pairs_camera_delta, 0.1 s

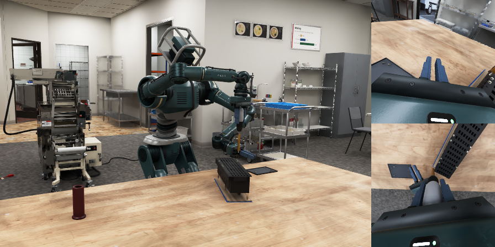R 262 -12 1604, -2 99 13, -71 8 -70, 35. L 339 169 1688, 79 33 -51, -56 9 -82, 11. Base. Camera 502, 2 -99 -14

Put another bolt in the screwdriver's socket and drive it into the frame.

R: position x=-43 y=+5 z=-17 rotation rx=+0.1 ry=+0.0 rz=+0.3 grip=-35 | L: position x=+8 y=+10 z=+13 rotation rx=+6.8 ry=-11.4 rz=+10.4 | base forward=+0 left=+0 turn_left=+0.0
